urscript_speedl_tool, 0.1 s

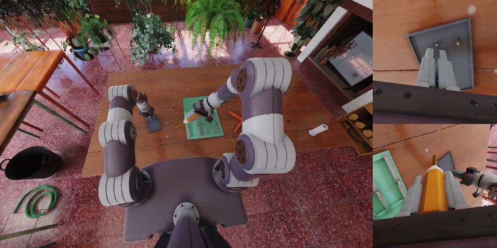R 23 586 376, -64 77 -6, -76 -64 -9, 33. L -279 805 511, 0 100 0, 100 0 -9, 8. Base. Camera 1595, 0 87 50, 100 0 0

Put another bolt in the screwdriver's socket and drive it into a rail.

speedl(in_tool([0.000, 0.000, 0.000, 0.00, 0.00, 0.00]), a=5) # right
rq_move(255) # right
speedl(in_tool([-0.001, 0.000, 0.034, 0.00, 0.00, 0.00]), a=5) # left
rq_move(231) # left
set_base([0.000, 0.000, 0.00])
